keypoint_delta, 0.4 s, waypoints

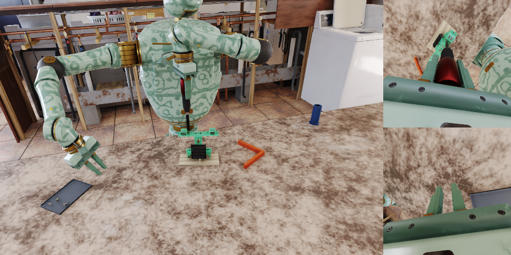R -357 559 711, 38 91 15, -47 34 -81, 18. L -37 342 861, 1 100 -1, -38 1 93, 36. Base. Camera 1392, -2 49 87, 100 5 0

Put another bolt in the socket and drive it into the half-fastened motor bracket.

R419511460446528465421511483 L500500501514499466487500532 B500500500
